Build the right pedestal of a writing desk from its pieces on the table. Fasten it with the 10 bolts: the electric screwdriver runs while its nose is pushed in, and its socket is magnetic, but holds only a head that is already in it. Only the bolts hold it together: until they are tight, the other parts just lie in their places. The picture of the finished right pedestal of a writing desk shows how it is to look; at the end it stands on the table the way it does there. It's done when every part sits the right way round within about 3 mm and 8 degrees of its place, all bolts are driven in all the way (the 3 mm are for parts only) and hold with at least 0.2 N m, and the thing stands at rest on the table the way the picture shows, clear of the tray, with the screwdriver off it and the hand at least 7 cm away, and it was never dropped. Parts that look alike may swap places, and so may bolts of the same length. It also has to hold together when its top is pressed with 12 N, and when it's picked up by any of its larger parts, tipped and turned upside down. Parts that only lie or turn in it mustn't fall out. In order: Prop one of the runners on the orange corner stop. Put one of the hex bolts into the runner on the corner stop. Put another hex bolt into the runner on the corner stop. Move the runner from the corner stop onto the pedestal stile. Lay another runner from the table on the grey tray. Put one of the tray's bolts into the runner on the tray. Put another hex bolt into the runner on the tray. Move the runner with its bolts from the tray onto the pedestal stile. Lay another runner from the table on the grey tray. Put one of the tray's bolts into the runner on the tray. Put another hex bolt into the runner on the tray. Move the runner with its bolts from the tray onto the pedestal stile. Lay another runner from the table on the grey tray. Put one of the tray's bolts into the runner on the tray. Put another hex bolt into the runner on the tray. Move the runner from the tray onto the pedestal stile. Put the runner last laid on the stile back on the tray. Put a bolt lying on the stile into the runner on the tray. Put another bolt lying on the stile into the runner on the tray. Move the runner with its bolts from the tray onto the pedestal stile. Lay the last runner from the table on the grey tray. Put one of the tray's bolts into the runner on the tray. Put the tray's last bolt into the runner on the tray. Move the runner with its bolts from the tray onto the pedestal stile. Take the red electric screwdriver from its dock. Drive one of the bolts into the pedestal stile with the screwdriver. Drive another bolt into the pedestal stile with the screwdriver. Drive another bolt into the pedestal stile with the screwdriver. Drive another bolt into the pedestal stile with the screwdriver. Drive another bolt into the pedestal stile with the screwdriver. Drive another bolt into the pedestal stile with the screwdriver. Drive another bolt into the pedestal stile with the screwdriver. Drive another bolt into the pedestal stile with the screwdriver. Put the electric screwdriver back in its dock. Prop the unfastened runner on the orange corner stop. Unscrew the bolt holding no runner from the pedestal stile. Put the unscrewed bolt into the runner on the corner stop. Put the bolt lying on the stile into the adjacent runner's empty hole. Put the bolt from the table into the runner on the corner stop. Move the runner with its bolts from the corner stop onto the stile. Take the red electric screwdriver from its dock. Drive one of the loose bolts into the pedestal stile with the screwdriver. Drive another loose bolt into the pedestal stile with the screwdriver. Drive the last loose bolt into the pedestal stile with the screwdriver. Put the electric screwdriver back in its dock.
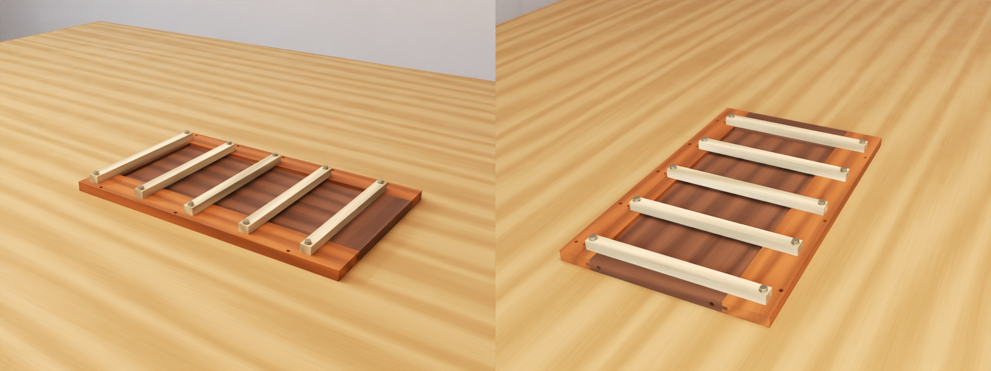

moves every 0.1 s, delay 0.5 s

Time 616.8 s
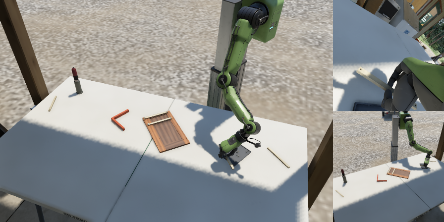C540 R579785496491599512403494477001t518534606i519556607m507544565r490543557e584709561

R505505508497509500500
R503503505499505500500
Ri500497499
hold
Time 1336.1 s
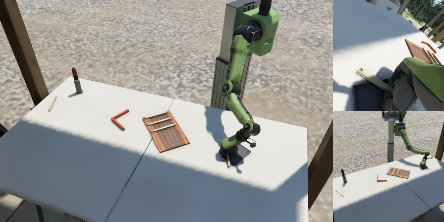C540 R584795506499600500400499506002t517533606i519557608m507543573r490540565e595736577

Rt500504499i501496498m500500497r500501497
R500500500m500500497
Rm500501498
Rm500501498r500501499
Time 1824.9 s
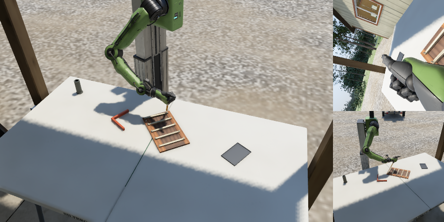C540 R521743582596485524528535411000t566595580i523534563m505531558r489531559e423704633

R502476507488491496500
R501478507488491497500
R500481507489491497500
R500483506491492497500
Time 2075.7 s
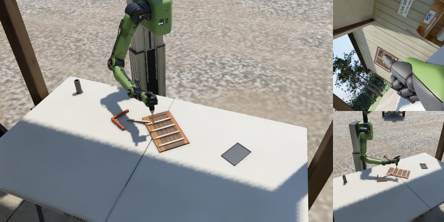C540 R495729552596482481478489403000t565595580i523535561m505531557r489529554e419732650

R483503496 B448503429
R485502498 B446504425
R489501499 B444504423
R493501500 B445504424
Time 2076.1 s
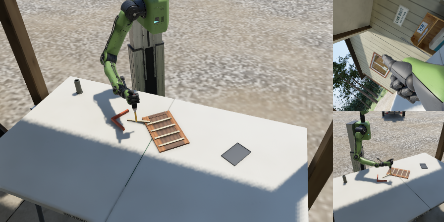C540 R459731561594484469467488406000t565595580i523535561m505531557r489529554e398729669

R500499500 B447504427
R505498499 B450504431
R511497499 B454503439
R515496497 B460502447
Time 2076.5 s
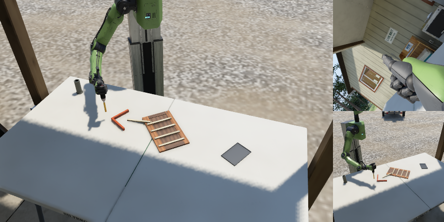C540 R408733589585485450448488415000t565595580i523535561m505531557r489529554e378726709

R519496496500500500500 B467502456
R521495494500500499500 B475501466
R522495494 B484501479
R525494493499500500500 B493501491
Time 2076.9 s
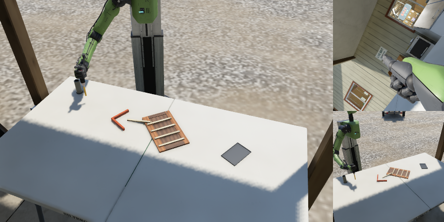C540 R373733629572485432431488429000t565595580i523535561m505531557r489529554e370727751

R523495493499500500500
R518496494499500499500
R511498498
hold
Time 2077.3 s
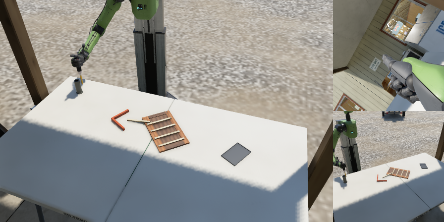C540 R365731652563484424422488438000t565595580i523535561m505531557r489529554e374729773

R501498502
hold
hold
hold
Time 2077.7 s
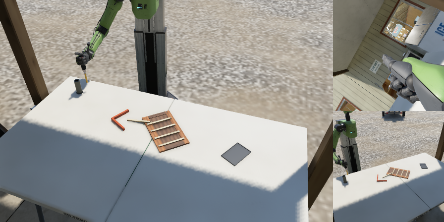C540 R373729651561482423421488440000t565595580i523535561m505531557r489529554e378732773

R501499501
B500500500
R500499500
hold
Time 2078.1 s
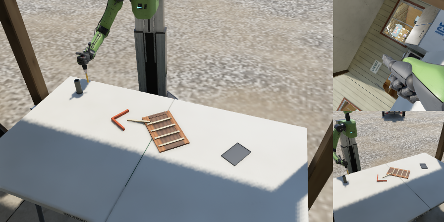C540 R374729652561481423421488440000t565595580i523535561m505531557r489529554e379733773

R501494501500499501500
R503487504498498503500
R504476506497496505500
R502467506497494506500
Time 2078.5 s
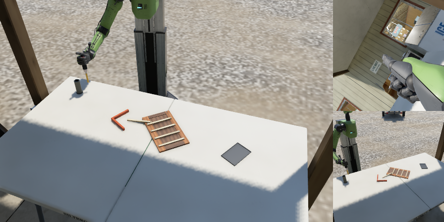C540 R374729652561481423421488440000t565595580i523535561m505531557r489529554e379733773

R491468498500497504500
R477475489503501502500
R468485483505505500500
R464494481506508497500
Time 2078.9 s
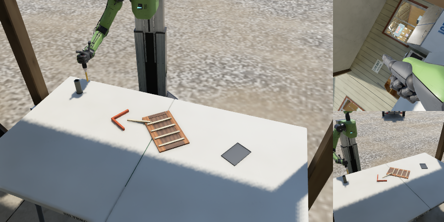C540 R375723653564481426424484438000t565595580i523535561m505531557r489529554e376731774

R468500484505508497500
R477504489503507498500
R488508493502505498500
R496512497
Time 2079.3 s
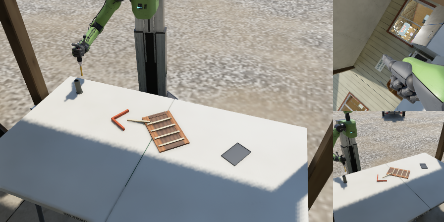C540 R366713650565485425424483438000t565595580i523535561m505531557r489529554e366724772

R499513499
R500511500501501501500
R501507501
hold
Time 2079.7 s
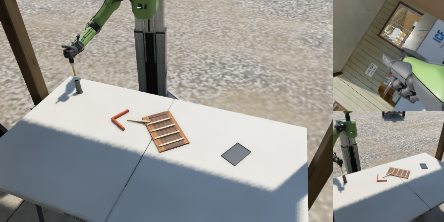C540 R355714644556487418417490445000t565595580i523535561m505531557r489529554e366723767

hold
hold
hold
hold
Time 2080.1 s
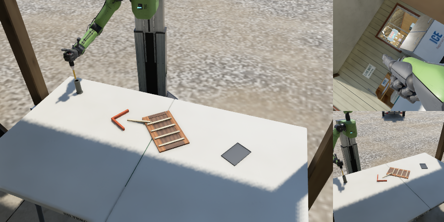C540 R355719644555487417416490446000t565595580i523535561m505531557r489529554e368725767

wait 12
R501501500500500500500
R501505500
R502509500500500500500
R502512500500501500500
R501516500
R500520500500502500500
R500523500
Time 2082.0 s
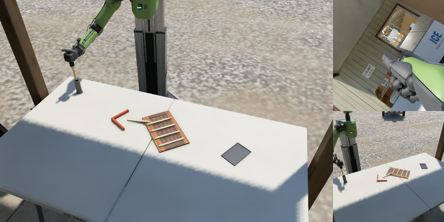C540 R355720644555487418416490446000t565595580i523535561m505531557r489529554e369726766

R499524500501502501500
R499524500501502501500
R499523500501502500500
R500522500501502500500
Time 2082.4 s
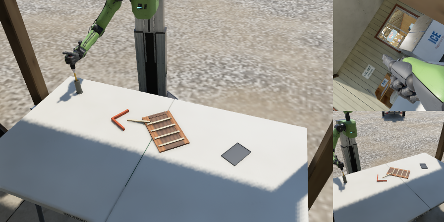C540 R355726644554486417416490447000t565595580i523535561m505531557r489529554e373729764

R501519500501502501500
R501513500
R501506500
hold
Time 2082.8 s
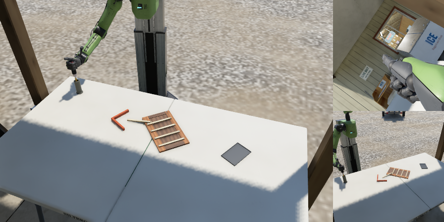C540 R355737643551486415414490450000t565595580i523535561m505531557r489529554e377731761

hold
hold
hold
R501500501500500500500
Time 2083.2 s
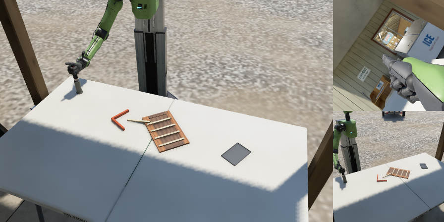C540 R355745643549486414413490452000t565595580i523535561m505531557r489529554e380732758

hold
R500501501
R500501501
R500502501
R500502500
R500502500
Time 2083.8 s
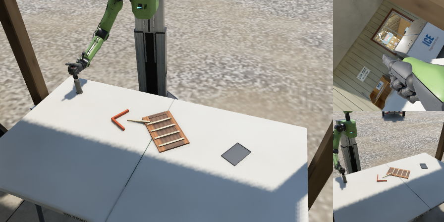C540 R355745643549486414413490452000t565595580i523535561m505531557r489529554e380733758

hold
R500499500
R500499501
hold
